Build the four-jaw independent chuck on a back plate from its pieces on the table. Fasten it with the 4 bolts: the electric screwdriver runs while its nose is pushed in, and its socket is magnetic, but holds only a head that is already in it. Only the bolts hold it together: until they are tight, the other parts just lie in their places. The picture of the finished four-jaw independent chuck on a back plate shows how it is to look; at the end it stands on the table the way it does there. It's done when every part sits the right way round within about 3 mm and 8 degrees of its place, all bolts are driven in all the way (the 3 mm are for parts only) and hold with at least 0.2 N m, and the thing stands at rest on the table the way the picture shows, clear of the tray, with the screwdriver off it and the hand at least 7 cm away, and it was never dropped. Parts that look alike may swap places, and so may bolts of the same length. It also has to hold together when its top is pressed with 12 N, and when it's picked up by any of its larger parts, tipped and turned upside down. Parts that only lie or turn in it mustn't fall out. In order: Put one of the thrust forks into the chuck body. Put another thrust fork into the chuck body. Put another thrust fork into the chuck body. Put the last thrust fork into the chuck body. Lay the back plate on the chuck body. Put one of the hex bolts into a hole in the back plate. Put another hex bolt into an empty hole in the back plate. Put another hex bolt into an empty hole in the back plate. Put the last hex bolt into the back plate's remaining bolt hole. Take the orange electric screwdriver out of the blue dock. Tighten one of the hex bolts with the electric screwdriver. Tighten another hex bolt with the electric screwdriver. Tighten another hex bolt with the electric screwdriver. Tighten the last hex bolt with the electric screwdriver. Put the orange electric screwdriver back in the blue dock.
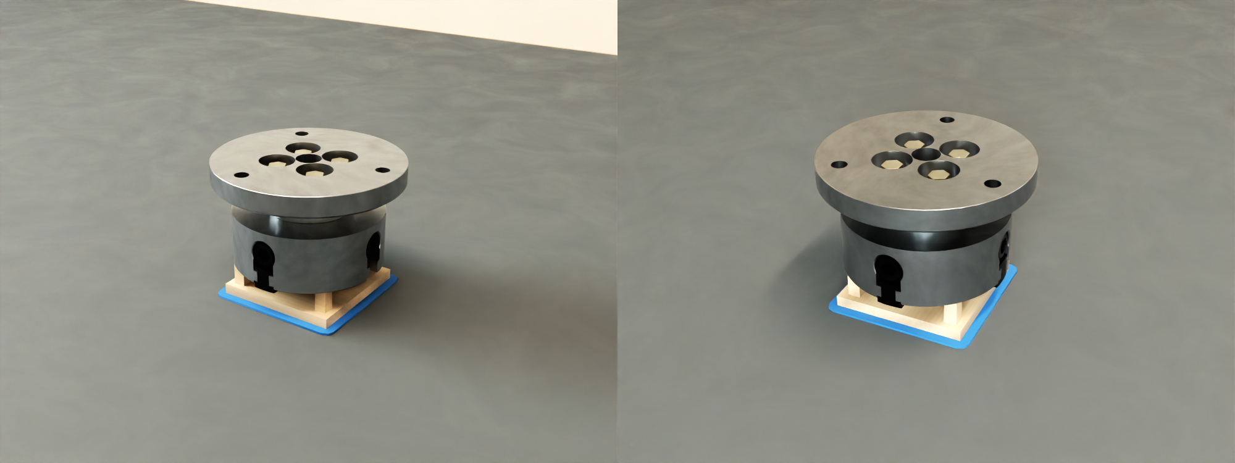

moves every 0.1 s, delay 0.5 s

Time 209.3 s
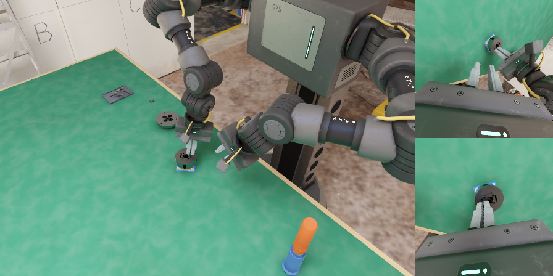C545 R486692432486599501401486509003e470587473 L509666405464582544448443564018e590597349

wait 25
R500501500
R499502500
R499504500
R499506500
R500506500
R500505500
R500504500
R501504500
R501503500
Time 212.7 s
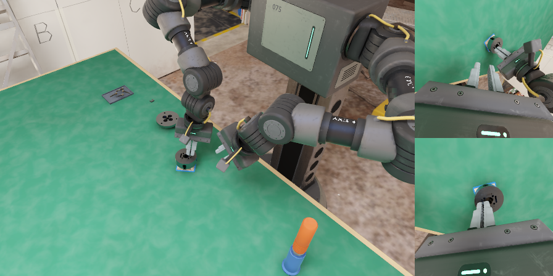C545 R485693432486599501401486509003e470587473 L509666405464582544448443564018e590597349

R502501500
R502500500
R502501500
R502500500500500499500
R502500501500500498500
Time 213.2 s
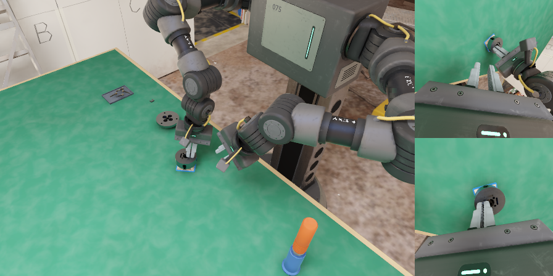C545 R485695432486599501401486509003e470589473 L509666405464582544448443564018e590597349

R502500501500500497500
R502500500500500497500
R502500499500500497500
R501500498499500497500
R501500498499500496500
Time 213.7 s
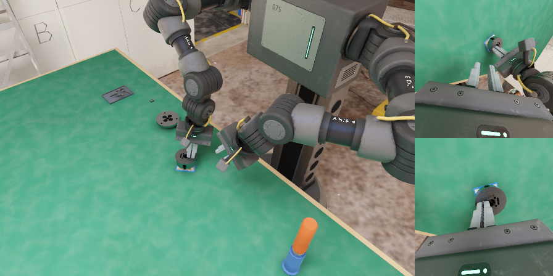C545 R486695432486599501401486509003e470590473 L509666405464582544448443564018e590597349

R501500499499500495500
R500500499499500495500
R499501500499500495500
R499501500499500496500
R499502500500500496500
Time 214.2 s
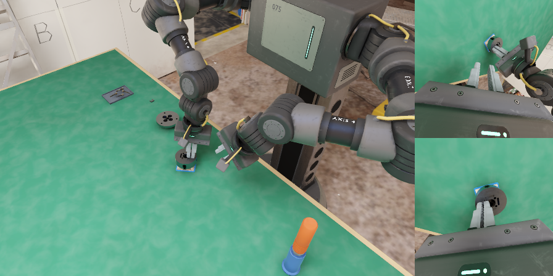C545 R486695431491600500401491509003e469590474 L509666405464582544448443564018e589597349

hold
hold
hold
hold
hold
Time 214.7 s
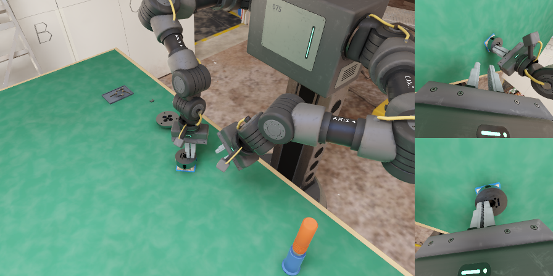C545 R486696431498600499400498509003e465591477 L509666405464582544448443564018e590597349

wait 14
R500500500499500500514
R500500500499500500510
hold
R500500500
R500499500
R501496500
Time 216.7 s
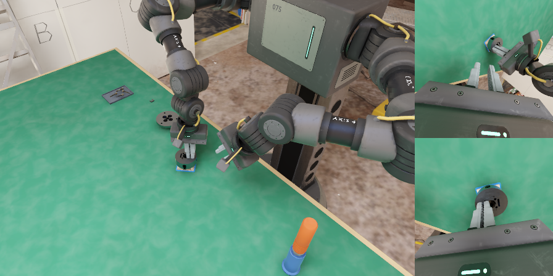C545 R485696431500600500400500509003e465592478 L509666405464582544449443564018e590597349

R498491505500499500500
R491487517500495500500
R483487530500491500503
R477491542500488500500e477483534
R475497548501486500504
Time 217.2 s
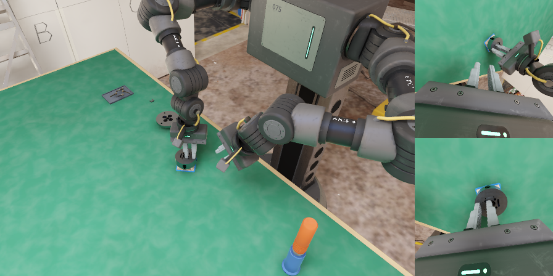C545 R485696431500600499400500509013e464592478 L509666405464582544448443564018e590597349

R473501550501486500500
R474504549500486500500
R474504548500487500500e474507549
R475503548500487500503e475513554
R475503549501487500500e477518558
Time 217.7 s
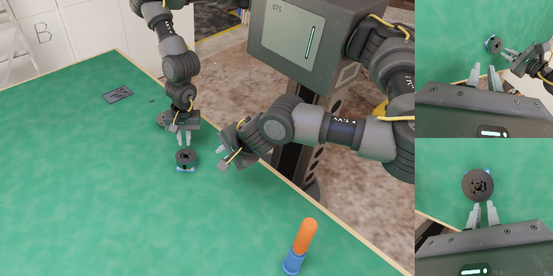C545 R479691444500600499400500497017e458586487 L509666405464582544449443564018e590597349

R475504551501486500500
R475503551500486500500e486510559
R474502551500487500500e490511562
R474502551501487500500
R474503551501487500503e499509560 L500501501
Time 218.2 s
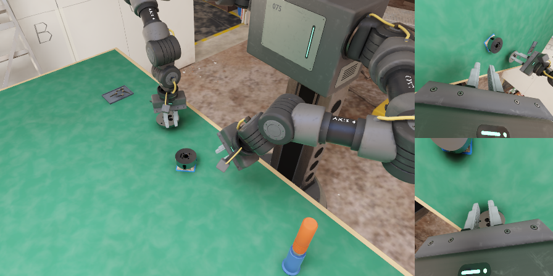C545 R466692468500600499404499473020e445586510 L509666405464582544448443564018e590597349

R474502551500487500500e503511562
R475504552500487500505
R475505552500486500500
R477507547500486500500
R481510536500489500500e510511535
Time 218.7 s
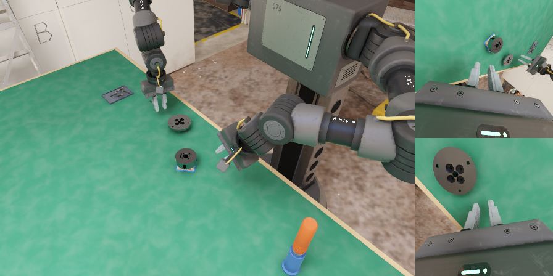C545 R453694493500600499413500451020e439592541 L509666405464582544448443564018e589597349

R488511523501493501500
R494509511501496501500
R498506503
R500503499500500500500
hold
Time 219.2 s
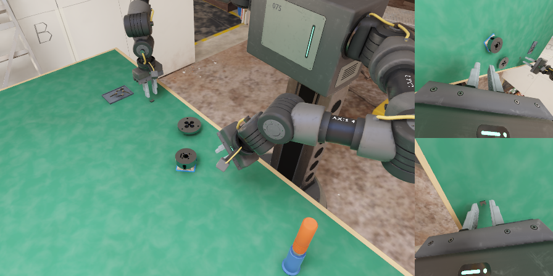C545 R441696518500600499426499433025e443597569 L509666405464582544448443564018e589597349

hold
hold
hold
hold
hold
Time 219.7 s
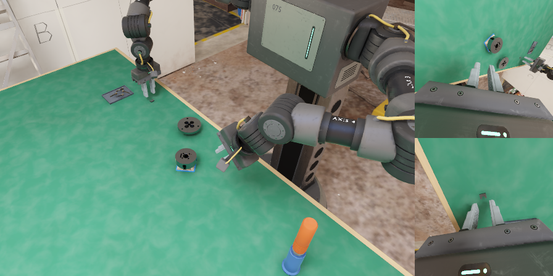C545 R438700522500600499429499429025e444600574 L509666405464582544448443564018e589597349

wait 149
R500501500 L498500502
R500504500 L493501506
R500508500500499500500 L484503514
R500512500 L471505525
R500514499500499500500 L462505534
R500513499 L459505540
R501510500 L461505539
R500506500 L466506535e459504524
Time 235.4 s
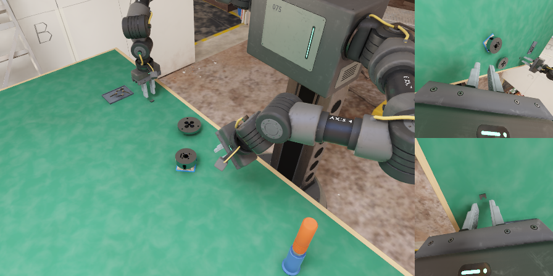C545 R439701522500600499429499429025e444600574 L508666407464582544449443564018e588597349

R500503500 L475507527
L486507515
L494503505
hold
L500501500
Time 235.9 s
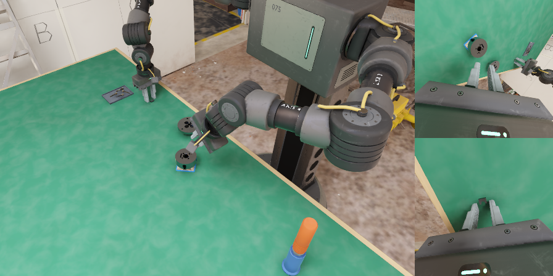C545 R439707522500600499430500429025e444603572 L490669424465582544448443564018e567600358

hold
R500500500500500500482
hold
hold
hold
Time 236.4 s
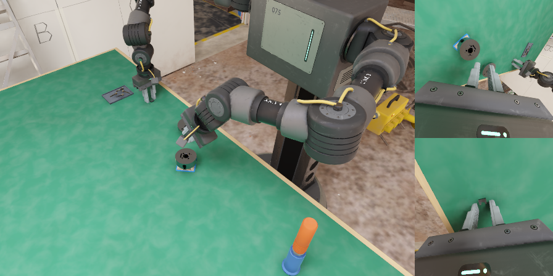C545 R438707522500600499430500429025e444605573 L484671429464582544448443564018e559601364

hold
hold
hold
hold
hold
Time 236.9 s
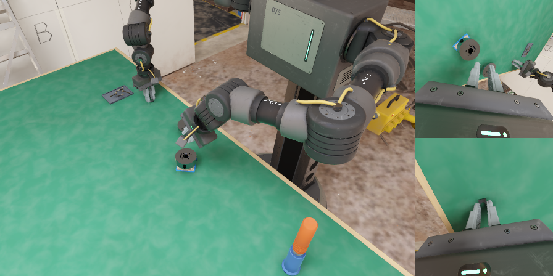C545 R439707522500600500430500429015e444605572 L484671429464582544449443564018e558602364

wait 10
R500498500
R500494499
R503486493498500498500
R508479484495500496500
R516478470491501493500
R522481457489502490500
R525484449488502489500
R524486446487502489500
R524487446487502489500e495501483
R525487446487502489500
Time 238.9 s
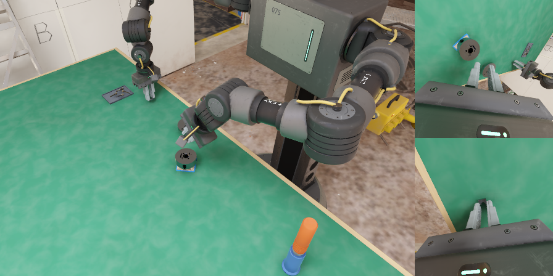C545 R440702519502600496430499429015e444603573 L484671429464582544449443564018e558602364

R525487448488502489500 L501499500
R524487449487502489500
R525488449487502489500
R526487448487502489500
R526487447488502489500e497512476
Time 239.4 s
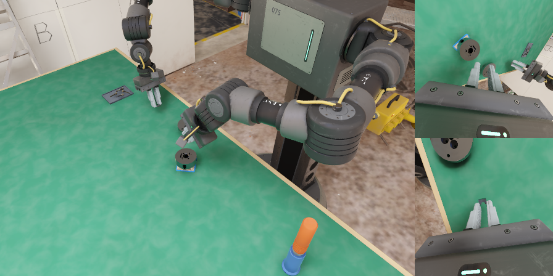C545 R451694495519595476427497431015e442603567 L484671429464582544449443564018e559602364

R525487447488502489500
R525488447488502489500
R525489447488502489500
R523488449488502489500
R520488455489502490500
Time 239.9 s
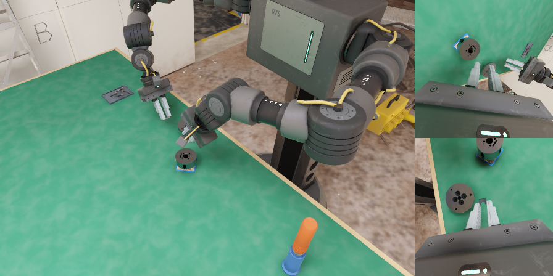C545 R463688469534584457425497434015e440607557 L484671429464582544448443564018e559602364

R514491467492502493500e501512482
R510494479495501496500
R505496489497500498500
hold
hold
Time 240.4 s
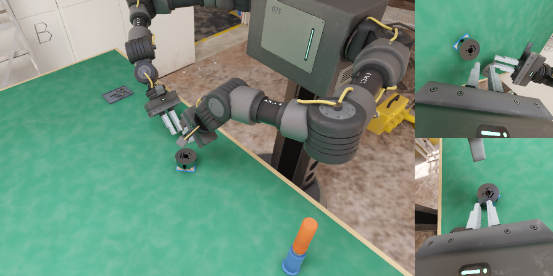C545 R476682443547566441423499437015e439615544 L484671429464582544448443564018e559601364

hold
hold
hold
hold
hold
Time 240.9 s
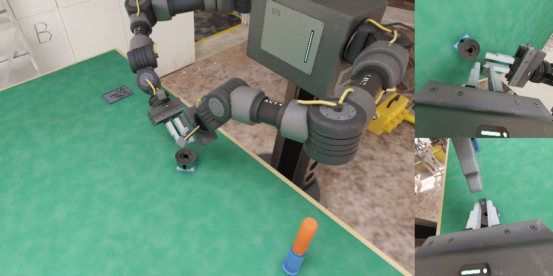C545 R480679433551557436422500438015e440619538 L484671429464582544449443564018e559602364

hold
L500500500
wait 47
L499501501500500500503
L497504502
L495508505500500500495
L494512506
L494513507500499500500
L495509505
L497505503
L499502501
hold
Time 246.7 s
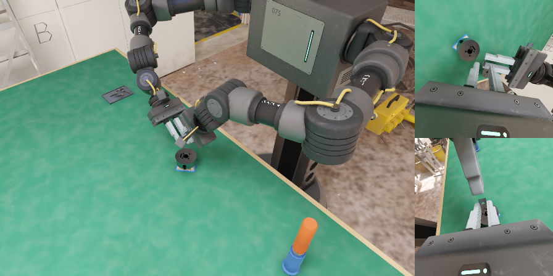C545 R480679433551557436422499438015e440619538 L483673430464582544448443564021e557603365

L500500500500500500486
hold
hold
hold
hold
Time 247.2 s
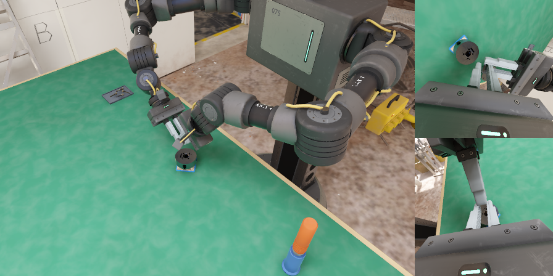C545 R480679433551557436422499438015e440619538 L481677432464582544448443564013e555606366

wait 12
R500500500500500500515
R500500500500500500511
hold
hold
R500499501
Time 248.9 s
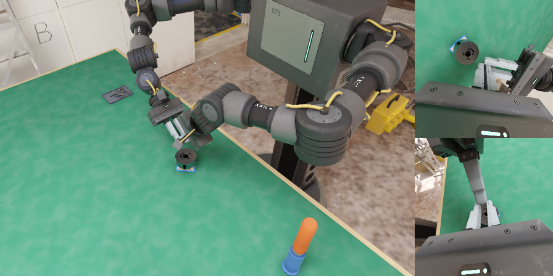C545 R480679433551557436422499438015e440619538 L481677432464582544448443564003e555606366

R498497503
R495494507500501499500
R490490513502503498500
R486487519508507494503 L500500500500499499500
R482485525520518486500 L499503501499495496500
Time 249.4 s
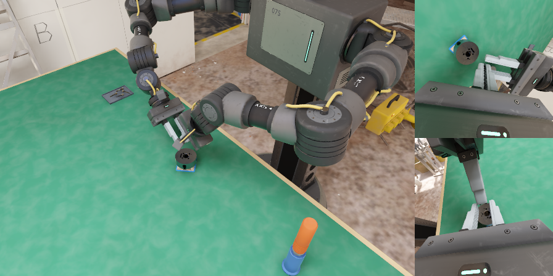C545 R480679433551557436422500438026e440619538 L481677432464582544448443564003e555606366

R481486530530528478493 L497507501497489491500
R481486533535535475500 L495514501493478484500
R481486534535537476494 L493520500490468479500
R481486534534539477500e501477516 L493522501488463478500
R482488533532539479500 L494521500487463481500
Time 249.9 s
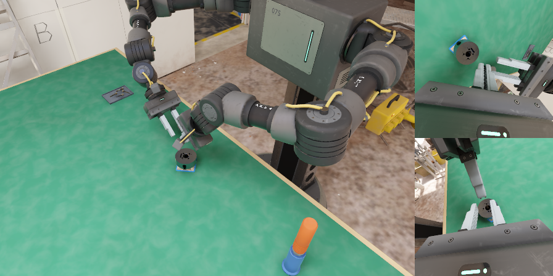C545 R475675439550559436418509444029e439616543 L481677432465583544447444563003e555606367

R484489530529537482500 L496519500487467485500
R488493526524532486500 L499518500489474490500
R491494517516523490500 L499512500493485495500
R495497510510513494503 L500508499
R498499504505506498500 L500504499
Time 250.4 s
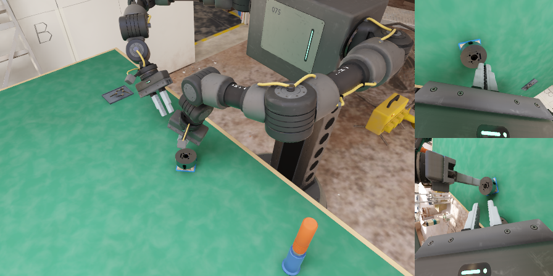C545 R466667455541574446420557517020e439607553 L478685433477596518411472535003e541603380

hold
R501500500500500500496
hold
hold
L500500500
